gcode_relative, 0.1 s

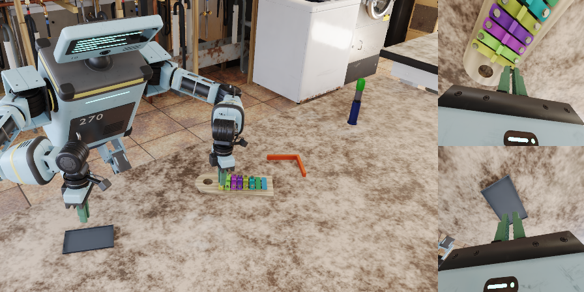R 548 -269 111, 0 0 -100, 77 -64 0, 10. L 589 213 52, 0 0 -100, 94 -33 0, 7. Base. Camera 1482 -535 915, -66 54 -53, 62 78 3

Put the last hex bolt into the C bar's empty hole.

T1 G91 G1 X0.0 Y0.0 Z0.0 A0.0 B0.0 C0.0 S9.8
T2 G91 G1 X-0.6 Y0.5 Z-2.3 A0.0 B0.0 C0.0 S0.1
